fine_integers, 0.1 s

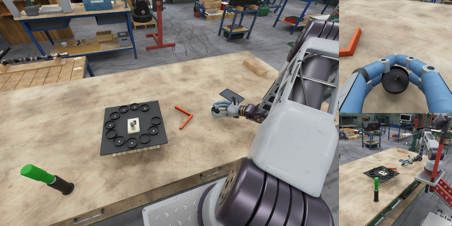R 756 -300 46, 78 43 -46, 49 -87 0, 0, tips 19 -4 146, 18 6 146, -18 30 146, -18 -32 146. Base. Head -18 48. Camera 254 166 684, 64 -21 -74, -31 -95 0
75605,-30035,4614,-23979,-6234,-14661,0,1853,-409,14560,1842,642,14584,-1842,3039,14625,-1842,-3206,14630,0,0,0,-3144,8375

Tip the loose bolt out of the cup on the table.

75805,-29878,5080,-25151,-6553,-13098,29,1853,769,13954,1842,-1112,13659,-1842,1065,14119,-1842,-1150,14130,-2,3,1,-3120,8375
